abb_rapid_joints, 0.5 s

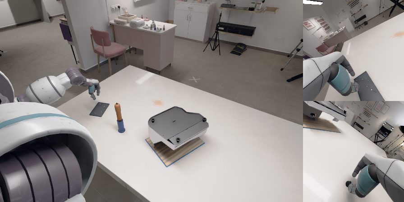R joints -23 40 29 106 59 -55 -21, 396 -598 49, 0 0 -100, 99 12 0, 14, tips 21 34 153, 23 83 155, 8 54 93. L joints 10 48 -4 111 26 -73 40, 591 469 135, 0 0 -100, -94 -34 0, 13, tips 21 -35 153, 23 -82 155, 8 -54 92. Torso joints 561. Base. Camera 16 -441 884, 63 46 -63, 58 -81 -1
T_ROB_R: MoveAbsJ [-22.5,39.7,29.0,106.5,59.5,-55.1,-20.6], vmax, fine, tool0;
T_ROB_R: g_MoveTo 14.1;
T_ROB_R: Set_thumb [21.1,33.8,153.1];
T_ROB_R: Set_index [22.8,82.7,154.7];
T_ROB_R: Set_middle [8.3,54.0,92.7];
T_ROB_L: MoveAbsJ [9.5,47.7,-4.5,111.0,25.7,-72.5,39.8], vmax, fine, tool0;
T_ROB_L: g_MoveTo 12.7;
T_ROB_L: Set_thumb [21.2,-34.7,153.4];
T_ROB_L: Set_index [23.4,-81.6,154.8];
T_ROB_L: Set_middle [8.1,-54.1,92.3];
Set_torso [561.1];
Set_base [0.0,0.0,0.0];

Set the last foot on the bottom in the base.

T_ROB_R: MoveAbsJ [-22.2,39.2,28.4,105.8,58.8,-54.5,-20.6], vmax, fine, tool0;
T_ROB_R: g_MoveTo 14.5;
T_ROB_R: Set_thumb [20.9,33.7,153.1];
T_ROB_R: Set_index [22.6,82.7,154.7];
T_ROB_R: Set_middle [8.0,54.8,92.8];
T_ROB_L: g_MoveTo 12.8;
T_ROB_L: Set_thumb [21.2,-34.1,153.4];
T_ROB_L: Set_index [23.1,-82.2,154.7];
T_ROB_L: Set_middle [8.0,-54.2,92.5];
Set_base [0.0,-0.1,0.0];
